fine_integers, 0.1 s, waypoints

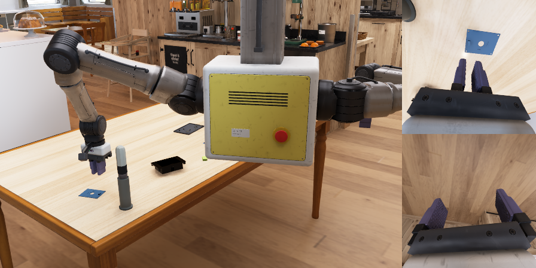R 430 -330 229, 0 0 -100, 100 0 0, 94. L 90 596 95, 0 0 -100, 13 99 0, 15. Base. Camera -1162 -135 733, 91 25 -34, 25 -97 -3
43050,-33029,22857,-22234,-22194,-24,9400,8998,59643,9534,2027,31311,32,1478,0,0,0

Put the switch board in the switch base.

43071,-32914,22905,-22121,-22268,18,9400,9036,59791,9612,2178,31320,24,1478,-430,-1113,351
